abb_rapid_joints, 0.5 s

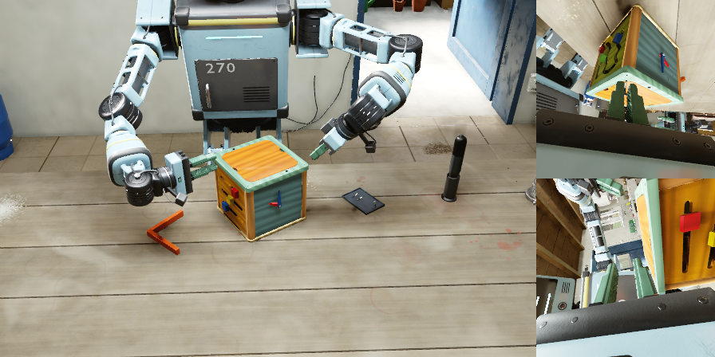R joints 81 19 -66 45 -29 99 -9, 513 -62 243, -52 85 1, -1 1 -100, 24. L joints 108 50 -96 86 129 -81 89, 479 224 239, -31 -55 -78, 86 -50 1, 6. Torso joints 466. Base. Camera 1756 80 1049, -82 1 -57, 2 100 -2
T_ROB_R: MoveAbsJ [81.1,18.6,-66.4,44.8,-28.9,98.8,-9.1], vmax, fine, tool0;
T_ROB_R: g_MoveTo 23.9;
T_ROB_L: MoveAbsJ [107.7,50.4,-95.6,85.7,129.1,-81.4,89.3], vmax, fine, tool0;
T_ROB_L: g_MoveTo 6.1;
Set_torso [465.6];
Set_base [0.0,0.0,0.0];

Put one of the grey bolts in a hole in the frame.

T_ROB_L: MoveAbsJ [107.0,50.2,-95.7,85.3,128.8,-80.9,88.9], vmax, fine, tool0;
T_ROB_L: g_MoveTo 0.0;
Set_base [0.1,0.1,0.0];
